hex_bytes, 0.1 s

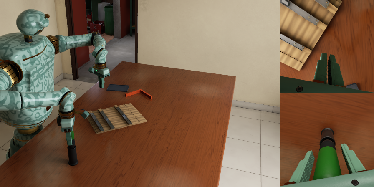R -313 798 1123, 1 100 0, 9 0 -100, 56. L -230 782 1652, 0 100 0, -70 0 71, 4. Base. Camera 937, 0 45 89, 100 -1 0

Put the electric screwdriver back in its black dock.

800800800800800800754800800800800800800EF3800800800
